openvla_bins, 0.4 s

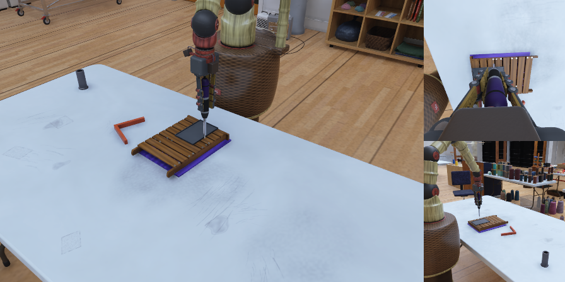R -25 -132 1274, -1 83 55, -65 41 -64, 29. Base. Camera 828, 0 -82 -58

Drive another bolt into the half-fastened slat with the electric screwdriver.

147 133 134 128 128 128 0 128 128 128
